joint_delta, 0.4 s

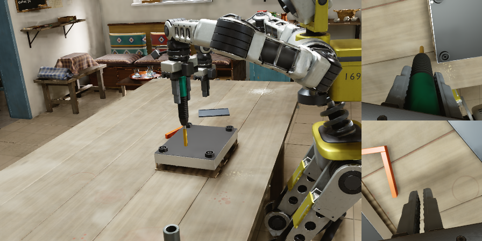R joints 112 65 -122 102 97 -77 -122, 430 -351 152, 0 0 -100, -42 -91 0, 7. L joints 121 36 -108 98 -66 88 21, 440 150 290, 0 0 -100, -59 -81 0, 31. Torso joints 385. Base. Camera 217 1303 647, 19 -92 -34, -98 -17 -7

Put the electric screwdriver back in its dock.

R500500500500500499500501 L515616475481471541472469 B500500500
